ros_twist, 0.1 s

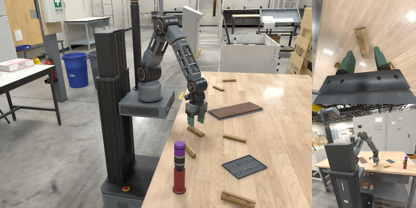R 362 -244 61, 0 1 -100, 71 70 0, 51. Base. Camera 449 -1355 616, -23 89 -38, 97 24 -3

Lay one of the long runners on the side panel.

twist: {linear: {x: 0.000, y: 0.000, z: 0.000}, angular: {x: 0.00, y: 0.00, z: 0.00}}
gripper: {position: 0.051}
cmd_vel: {linear: {x: 0.000, y: 0.000}, angular: {z: 0.00}}
